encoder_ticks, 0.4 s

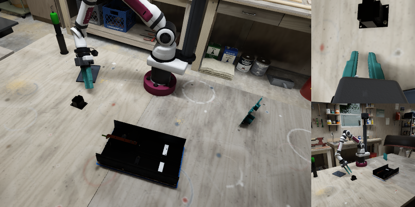R joints 75 46 108 25 61 -117, 205 -285 803, 44 37 -82, -3 -90 -43, 17. Camera 760 214 1432, -67 -20 -72, -36 93 8
2904,2568,3273,2332,2739,716,17

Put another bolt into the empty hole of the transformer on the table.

3016,2573,3352,2425,2772,898,17
